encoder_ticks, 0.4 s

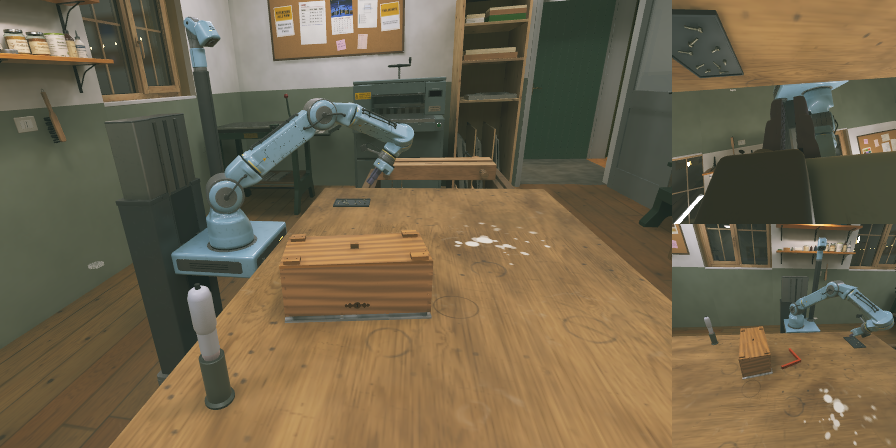R joints -31 51 0 64 -40 129 -37, 505 291 125, -58 -23 -78, 36 -93 1, 10. Torso joints 404. Base. Camera 661 -1092 479, -20 91 -35, 98 19 -5
1694,2631,2047,2780,1595,3511,1631,10,404,0,0,2048

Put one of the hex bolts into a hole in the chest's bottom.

1638,2668,2018,2805,1860,3307,1926,10,404,0,0,2048
